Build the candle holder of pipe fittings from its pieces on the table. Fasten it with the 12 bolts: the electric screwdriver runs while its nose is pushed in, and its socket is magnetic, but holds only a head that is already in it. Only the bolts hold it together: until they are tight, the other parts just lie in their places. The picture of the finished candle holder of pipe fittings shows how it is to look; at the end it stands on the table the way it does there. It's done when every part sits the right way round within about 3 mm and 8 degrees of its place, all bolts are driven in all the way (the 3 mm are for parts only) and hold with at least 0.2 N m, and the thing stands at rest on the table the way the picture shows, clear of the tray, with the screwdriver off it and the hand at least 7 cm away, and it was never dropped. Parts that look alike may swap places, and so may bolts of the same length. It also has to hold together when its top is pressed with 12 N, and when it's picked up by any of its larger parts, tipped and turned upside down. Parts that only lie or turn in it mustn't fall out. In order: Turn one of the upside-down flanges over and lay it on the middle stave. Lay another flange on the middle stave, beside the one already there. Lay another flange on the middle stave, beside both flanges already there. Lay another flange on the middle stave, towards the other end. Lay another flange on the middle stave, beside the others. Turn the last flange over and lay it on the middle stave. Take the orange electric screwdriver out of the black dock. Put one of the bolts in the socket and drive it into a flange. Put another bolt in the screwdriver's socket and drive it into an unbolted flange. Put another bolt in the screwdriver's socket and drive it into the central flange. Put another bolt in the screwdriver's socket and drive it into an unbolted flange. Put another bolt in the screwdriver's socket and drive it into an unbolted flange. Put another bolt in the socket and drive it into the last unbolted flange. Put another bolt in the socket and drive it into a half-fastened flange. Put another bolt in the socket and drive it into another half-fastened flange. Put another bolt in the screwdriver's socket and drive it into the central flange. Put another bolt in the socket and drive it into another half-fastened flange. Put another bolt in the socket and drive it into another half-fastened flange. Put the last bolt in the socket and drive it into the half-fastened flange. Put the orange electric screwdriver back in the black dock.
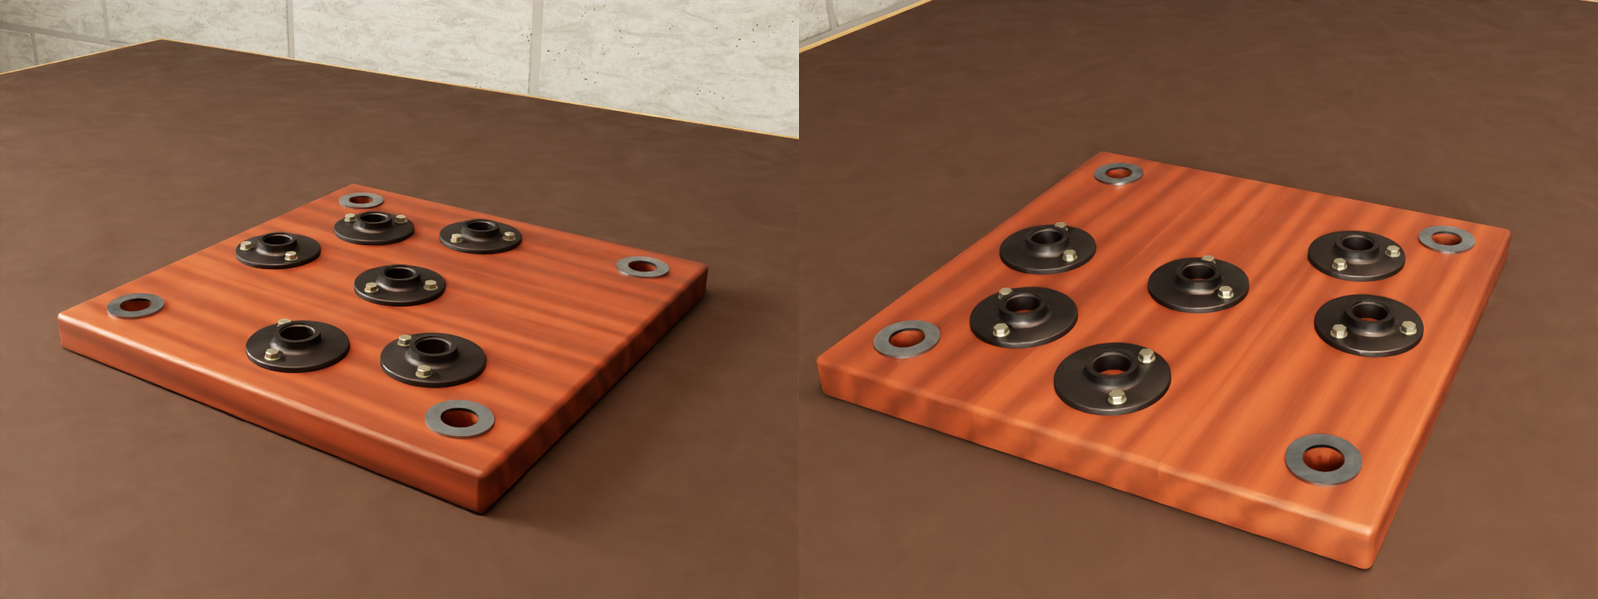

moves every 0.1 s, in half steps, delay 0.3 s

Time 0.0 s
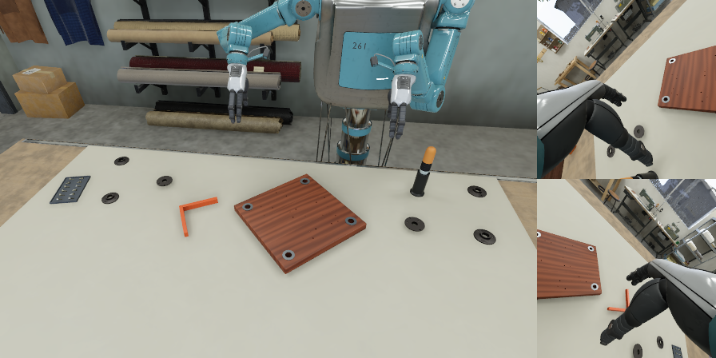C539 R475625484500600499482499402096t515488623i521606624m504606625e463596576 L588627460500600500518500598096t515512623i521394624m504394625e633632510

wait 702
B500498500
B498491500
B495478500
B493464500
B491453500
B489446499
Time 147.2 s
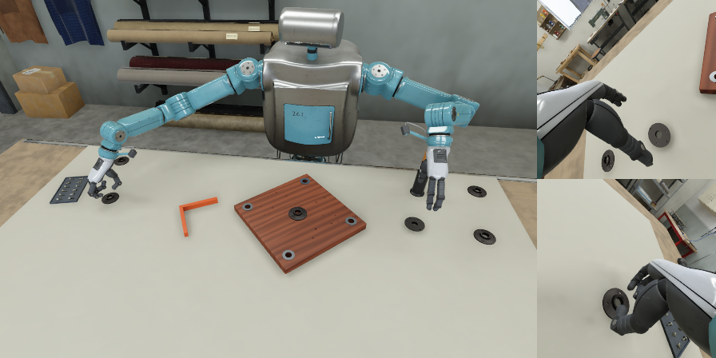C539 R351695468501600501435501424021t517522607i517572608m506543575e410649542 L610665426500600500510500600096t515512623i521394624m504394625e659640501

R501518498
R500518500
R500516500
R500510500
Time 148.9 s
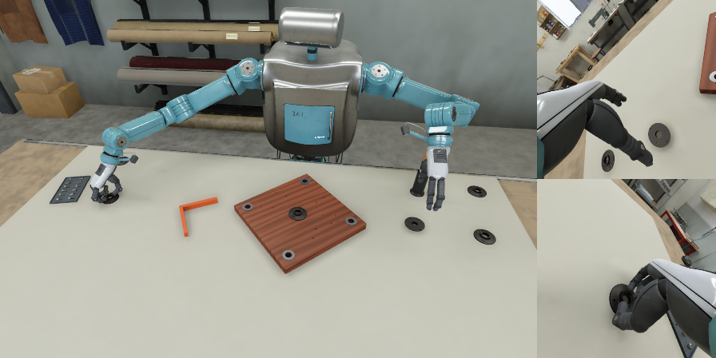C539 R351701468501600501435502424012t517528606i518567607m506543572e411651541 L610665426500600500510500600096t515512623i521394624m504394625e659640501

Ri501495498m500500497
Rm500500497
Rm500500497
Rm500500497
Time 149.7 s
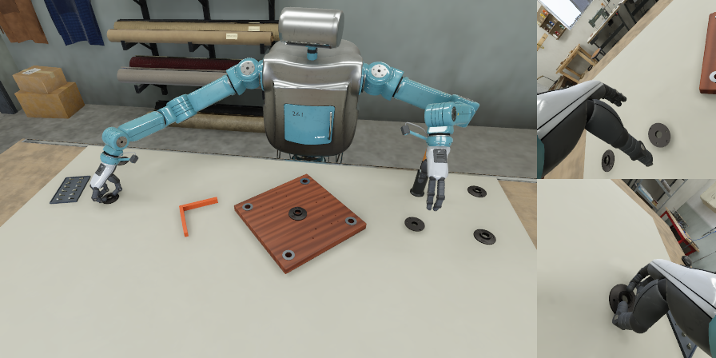C539 R351700468501600501435502424012t517528607i517566608m506543565e411651541 L610665426500600500510500600096t515512623i521394624m504394625e659640501

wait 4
R500500500
R500498500
R503490499
R504476499500498500500
R513464500500494500500t501506498i501494498e490484518
R526456498498486499500
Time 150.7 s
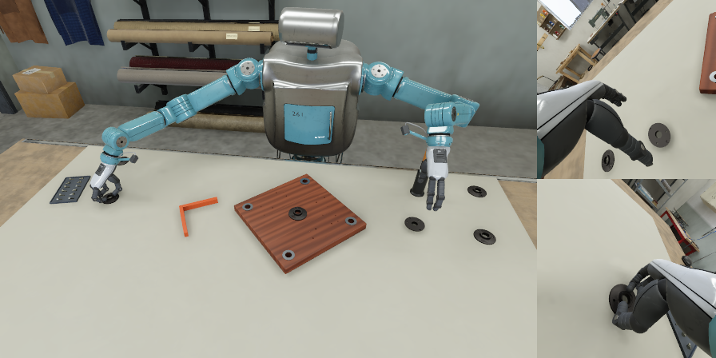C539 R352700467502600501435502424013t517528607i517566608m506545563e411651541 L610665426500600500510500600096t515512623i521394624m504394625e659640501

R536452499500480500500
R547452498500474500500
R558460497500470500500t500506497
R566474497501470498500
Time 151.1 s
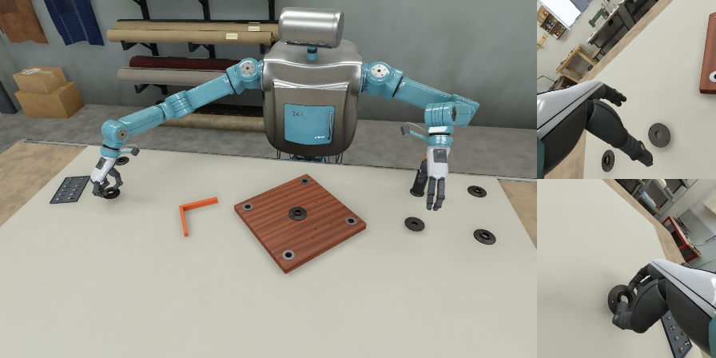C539 R355692467501600501441502420012t517528607i518565607m506545563e409649545 L610665426500600500510500600096t515512623i521394624m504394625e659640501

R572484497501470498500
R576492497501470498500
R578498497501470498500
R578500497501470498500
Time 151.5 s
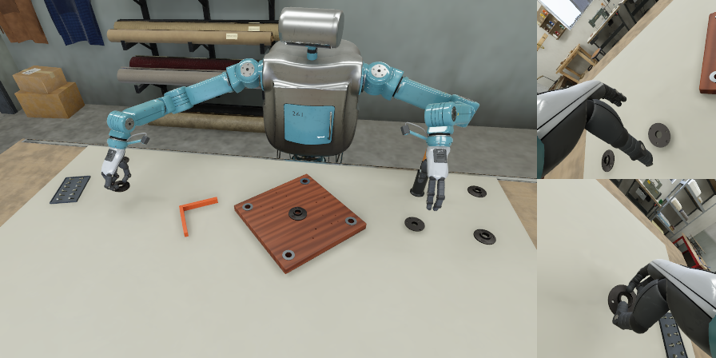C539 R368685466501600502459502409012t517528607i518565607m506545563e407646551 L610665426500600500510500600096t515512623i521394624m504394625e659640501

R578502497500468500500
R578502497500468500500
R578500497501470498500
R576498497501470498500
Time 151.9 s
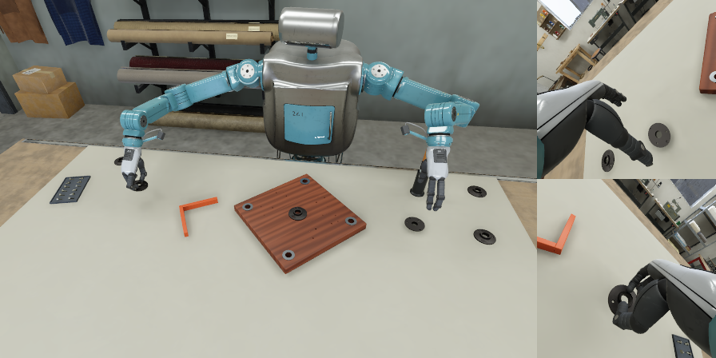C539 R385684465500600502480502402012t517528607i518565607m506545563e406646556 L610665426500600500510500600096t515512623i521394624m504394625e659640501

R576500497501470498500
R576500497501470498500
R576500497501470498500
R576500497500470500500
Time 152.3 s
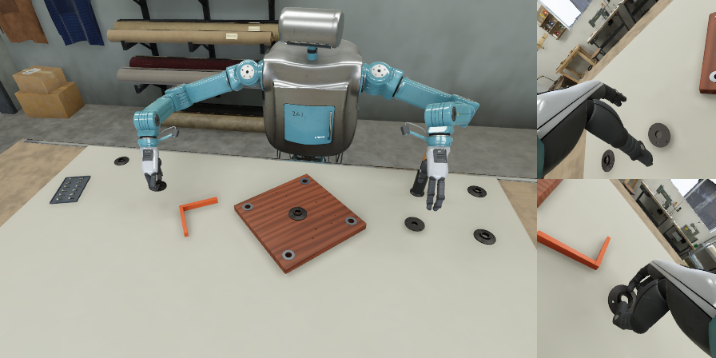C539 R402684465499600502503502400012t517528607i518565607m506545563e406646558 L610665426500600500510500600096t515512623i521394624m504394625e659640501

R576500497500470500500
R576498497501470498500
R576498499501470498500t501506497e507510479
R578500497500470500500
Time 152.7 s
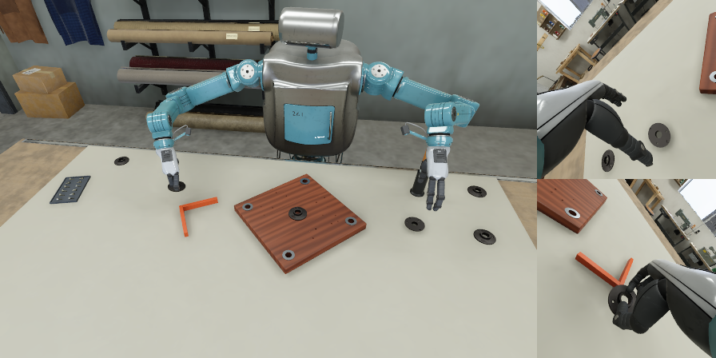C539 R418685464499600502525502403012t517528607i518565607m506545563e407649555 L610665426500600500510500600096t515512623i521394624m504394625e659640501

R578500497500470500500
R579500495501470498500
R577498495501470498500
R576498497500470500500
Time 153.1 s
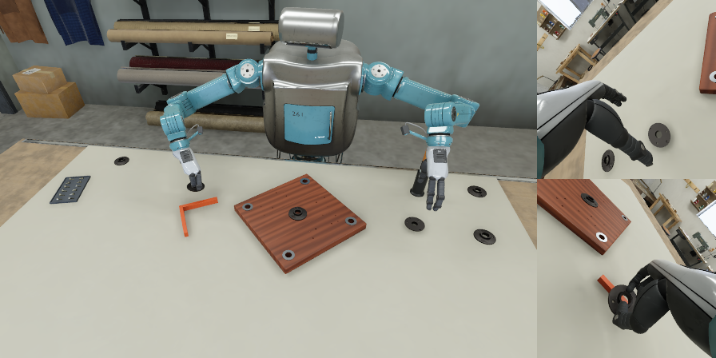C539 R435684463498600502546503411012t517529607i518565607m506545563e409652550 L610665426500600500510500600096t515512623i521394624m504394625e659640501

R578498497500470500500
R578500497501470498500
R579500495501470498500
R577500495500470500500
